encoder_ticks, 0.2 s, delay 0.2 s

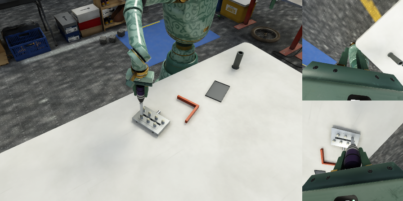R joints 23 105 -49 65 142 -81 44, 265 -738 199, -1 1 -100, -87 -50 0, 37. L joints 61 70 -40 119 141 -140 115, 400 360 267, 0 1 -100, 30 -95 -1, 24. Torso joints 322. Base. Camera 758 -1227 911, -45 51 -74, 75 66 0
2314,3241,1489,2790,3662,1125,2551,37,2745,2840,1589,3404,3649,452,3358,24,322,0,0,2048

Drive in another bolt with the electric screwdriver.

2315,3246,1492,2792,3666,1119,2554,27,2743,2840,1590,3404,3647,453,3356,24,322,0,0,2048
